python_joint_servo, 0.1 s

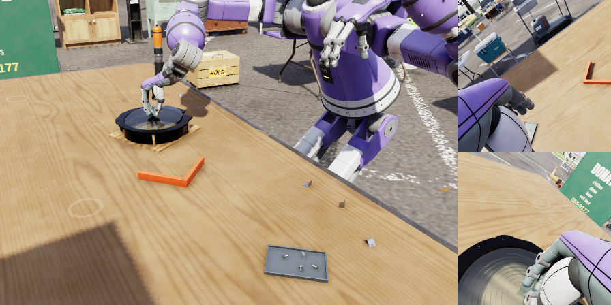R joints 128 24 -112 90 63 -95 132, 594 -155 73, 6 -4 -100, 46 -89 7, 4, tips 15 36 124, 25 55 126, 7 56 126, -10 43 56. L joints 28 81 57 130 94 -105 34, 351 358 328, 0 0 -100, -100 0 0, 96, tips 15 12 123, 21 -106 124, 4 -106 125, -13 -107 122. Torso joints 334. Base. Camera 1010 962 531, -47 -76 -45, -85 52 2
right.servo_j([2.241, 0.419, -1.959, 1.576, 1.095, -1.663, 2.305])
right.gripper.move(0.004)
right.move_thumb(0.015, 0.036, 0.124)
right.move_index(0.025, 0.055, 0.126)
right.move_middle(0.007, 0.056, 0.126)
right.move_ring(-0.010, 0.043, 0.056)
left.servo_j([0.488, 1.417, 0.986, 2.274, 1.645, -1.836, 0.595])
left.gripper.move(0.096)
left.move_thumb(0.015, 0.012, 0.123)
left.move_index(0.021, -0.106, 0.124)
left.move_middle(0.004, -0.106, 0.125)
left.move_ring(-0.013, -0.107, 0.122)
torso.move(0.334)
base.move(0.000, 0.000, 0.000)

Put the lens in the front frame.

right.servo_j([2.234, 0.419, -1.960, 1.581, 1.088, -1.662, 2.314])
right.gripper.move(0.000)
right.move_thumb(0.018, 0.056, 0.116)
right.move_index(0.022, 0.045, 0.122)
right.move_middle(0.005, 0.045, 0.120)
right.move_ring(-0.010, 0.042, 0.056)
left.servo_j([0.489, 1.415, 0.988, 2.275, 1.646, -1.838, 0.595])
